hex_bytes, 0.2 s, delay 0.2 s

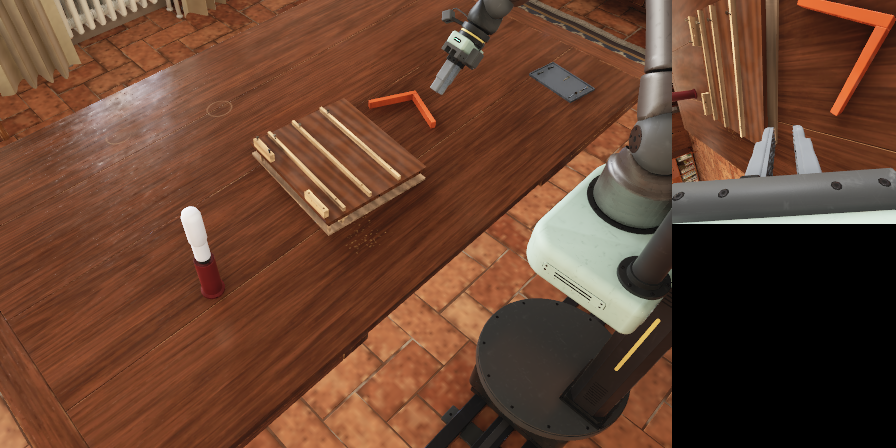R 240 834 1102, -53 74 -41, 52 67 53, 19. Base. Camera 963, 0 77 63, 100 0 0

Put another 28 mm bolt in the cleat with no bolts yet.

76D9866C98358039CFDA4800800800
